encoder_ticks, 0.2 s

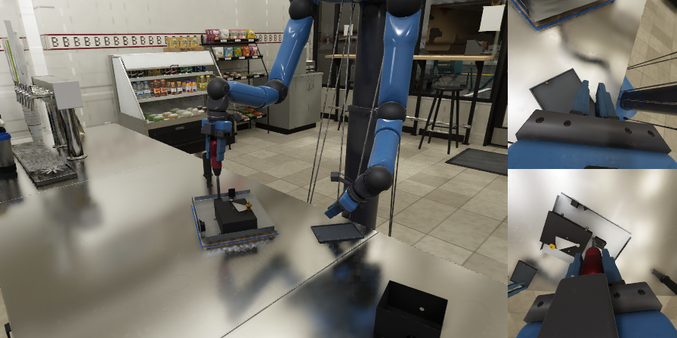R joints -11 27 78 0 -96 -3, 621 -114 236, 15 3 -99, 23 -97 1, 36. L joints 25 1 72 39 -93 80, 386 204 61, 1 -68 -73, -94 -24 22, 16. Torso joints 811. Base. Camera 1234 820 597, -60 -72 -35, -76 65 -3
1927,2360,2931,2047,954,2017,36,2332,2056,2870,2490,992,2954,16,811,0,0,2048

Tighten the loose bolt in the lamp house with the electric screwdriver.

1960,2320,3008,2047,922,2062,0,2332,2054,2873,2490,992,2954,16,811,0,0,2048
